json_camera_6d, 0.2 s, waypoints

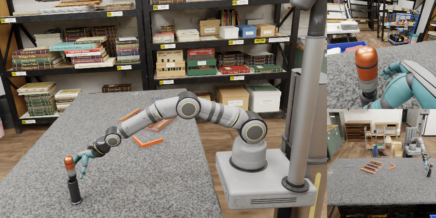R -350 255 1107, -38 91 -17, -72 -17 67, 68, tips 13 -1 105, 18 79 105, 3 79 105. Base. Camera 743, -6 -93 -36
{"arm": {"position": [-0.350, 0.255, 1.107], "rotation": [-0.582, -0.379, -0.720, -0.720, -0.172, 0.673], "gripper": 0.068, "thumb": [0.013, -0.001, 0.105], "index": [0.018, 0.079, 0.105], "middle": [0.003, 0.079, 0.105]}, "base": [0.000, 0.000, 0.000]}

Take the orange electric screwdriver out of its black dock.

{"arm": {"position": [-0.377, 0.274, 1.082], "rotation": [-0.575, -0.384, -0.722, -0.721, -0.180, 0.670], "gripper": 0.067, "thumb": [0.013, -0.001, 0.105], "index": [0.018, 0.080, 0.105], "middle": [0.003, 0.079, 0.105]}, "base": [0.000, 0.001, 0.000]}
